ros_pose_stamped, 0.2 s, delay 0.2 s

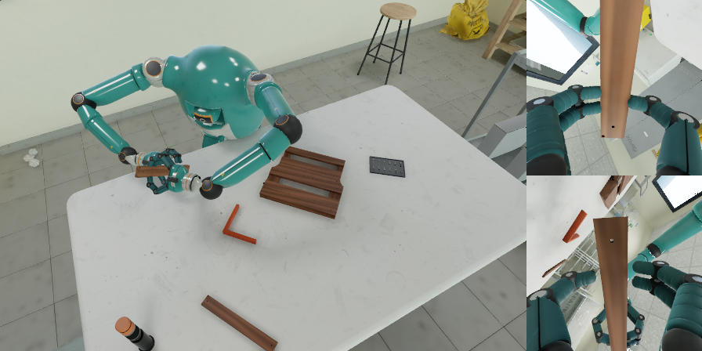R 430 8 139, 4 100 3, -71 1 70, 45, tips 0 -32 130, 12 31 131, -12 31 131. L 554 -6 265, -6 -100 -6, 71 0 -70, 30, tips 0 25 129, 12 -22 130, -12 -22 130. Base. Camera 1091 580 1065, -61 -21 -77, -31 95 -1
right_pose: {position: {x: 0.4301, y: 0.0083, z: 0.1386}, orientation: {x: -0.254, y: 0.649, z: 0.656, w: 0.291}}
right_gripper: {position: 0.0455}
right_thumb: {thumb_x: 0.0000, thumb_y: -0.0320, thumb_z: 0.1297}
right_index: {index_x: 0.0115, index_y: 0.0305, index_z: 0.1306}
right_middle: {middle_x: -0.0115, middle_y: 0.0307, middle_z: 0.1309}
left_pose: {position: {x: 0.5537, y: -0.0058, z: 0.2649}, orientation: {x: 0.299, y: 0.664, z: -0.640, w: 0.243}}
left_gripper: {position: 0.0298}
left_thumb: {thumb_x: 0.0000, thumb_y: 0.0247, thumb_z: 0.1291}
left_index: {index_x: 0.0115, index_y: -0.0222, index_z: 0.1300}
left_middle: {middle_x: -0.0115, middle_y: -0.0223, middle_z: 0.1299}
base: {forward: 0.0000, left: 0.0000, turn_left: 0.000}

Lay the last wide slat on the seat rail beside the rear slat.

right_pose: {position: {x: 0.4295, y: 0.0169, z: 0.1388}, orientation: {x: -0.254, y: 0.649, z: 0.656, w: 0.290}}
right_gripper: {position: 0.0457}
right_thumb: {thumb_x: 0.0000, thumb_y: -0.0322, thumb_z: 0.1297}
right_middle: {middle_x: -0.0115, middle_y: 0.0308, middle_z: 0.1309}
left_pose: {position: {x: 0.5536, y: -0.0058, z: 0.2650}, orientation: {x: 0.299, y: 0.665, z: -0.641, w: 0.242}}
left_gripper: {position: 0.0154}
left_thumb: {thumb_x: 0.0000, thumb_y: 0.0077, thumb_z: 0.1202}
left_index: {index_x: 0.0115, index_y: -0.0083, index_z: 0.1233}
left_middle: {middle_x: -0.0115, middle_y: -0.0089, middle_z: 0.1244}
base: {forward: -0.0002, left: 0.0000, turn_left: 0.000}
